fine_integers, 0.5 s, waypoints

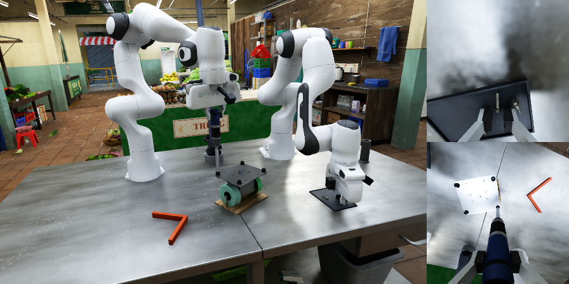R 414 -90 342, 1 1 -100, 31 -95 0, 31. L 565 330 19, 0 1 -100, 97 -23 0, 15. Camera 1300 -319 541, -92 23 -31, 25 97 -5
41437,-9008,34157,-30962,-4988,-136,3123,56491,32964,1906,-24663,-19411,-89,1469

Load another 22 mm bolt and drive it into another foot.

41433,-9022,34081,-30969,-4989,-155,0,56449,32967,1724,-24658,-19409,-88,0
